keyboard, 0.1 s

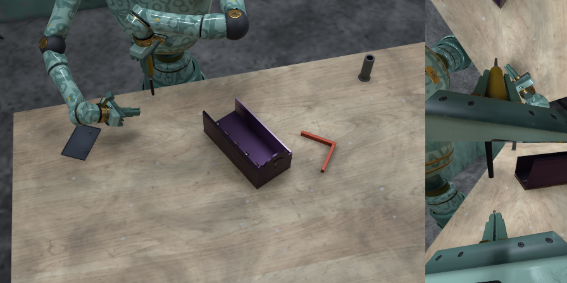R -326 1535 1243, 79 47 40, 52 -16 -84, 2. L -258 1341 1284, -1 100 -1, -47 -1 -88, 30. Base. Camera 1621, -2 81 58, 100 3 0

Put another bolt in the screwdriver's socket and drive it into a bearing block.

R> d14 r3 w7 i4 e1 l3 x1 L> x30
